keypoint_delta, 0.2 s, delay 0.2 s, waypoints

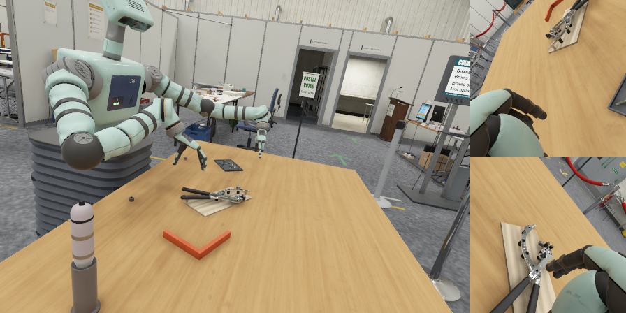R -114 327 870, -1 100 0, 100 1 -4, 81, tips 13 -11 103, 20 87 105, 5 90 106. L 165 362 1248, 0 100 0, -14 0 99, 58, tips 13 10 103, 13 -85 105, 5 -37 63. Base. Camera 449, 4 30 95, 99 -14 0

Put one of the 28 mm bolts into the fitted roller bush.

R500500499499499501499501500t500501500i500502499m500500500 L465498516498500470501501531t500487494i500522486m500500500 B500501500
